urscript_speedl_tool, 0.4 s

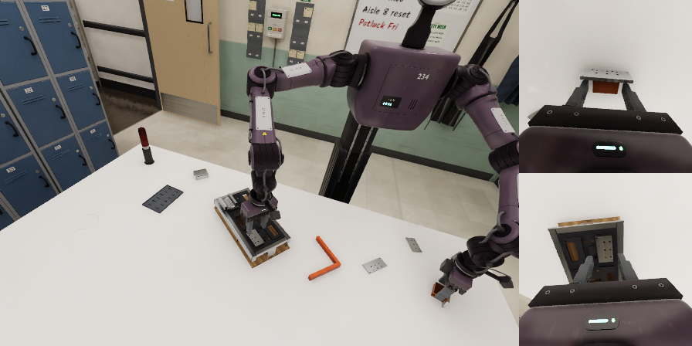R 44 631 518, -2 100 -1, -85 -2 -53, 46. L 668 722 382, 0 100 0, -65 0 -76, 62. Base. Camera 753, 5 61 79, 100 -9 0

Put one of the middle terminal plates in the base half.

speedl(in_tool([0.000, 0.000, 0.000, 0.00, 0.00, 0.00]), a=5) # right
rq_move(149) # right
speedl(in_tool([0.000, 0.000, 0.032, 0.00, 0.00, 0.00]), a=5) # left
rq_move(111) # left
set_base([0.000, 0.000, 0.000])
